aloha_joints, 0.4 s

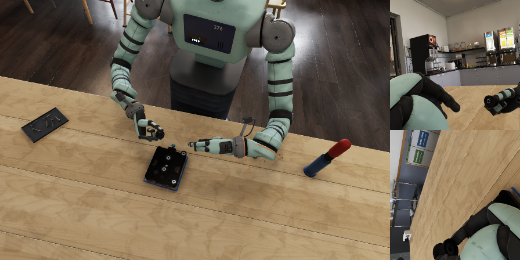R joints 27 28 -20 114 77 -47 119, 509 -30 934, 9 96 25, 74 10 -66, 5, tips 14 26 104, 13 49 105, 5 38 52. L joints 35 28 -2 104 112 -78 18, 505 93 954, -17 -79 -59, -73 51 -47, 21, tips 13 -16 104, 13 -63 106, 5 -37 62. Torso joints 192. Base. Camera 846 158 1554, -53 -12 -84, -32 94 7
[0.602, 0.483, -0.032, 1.820, 1.955, -1.362, 0.323, 0.27, 0.013, -0.016, 0.104, 0.013, -0.063, 0.106, 0.005, -0.037, 0.062, 0.470, 0.495, -0.342, 1.986, 1.350, -0.824, 2.069, 0.06, 0.014, 0.026, 0.104, 0.013, 0.049, 0.105, 0.005, 0.038, 0.052, 0.192, 0.000, 0.000, 0.000]

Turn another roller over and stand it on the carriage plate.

[0.456, 0.688, 0.022, 2.004, 1.904, -1.451, 0.413, 0.27, 0.013, -0.016, 0.104, 0.013, -0.063, 0.105, 0.005, -0.037, 0.062, 0.579, 0.618, -0.399, 1.905, 1.579, -0.914, 1.788, 0.00, 0.015, 0.034, 0.102, 0.014, 0.041, 0.103, 0.005, 0.038, 0.052, 0.192, 0.000, 0.000, 0.000]
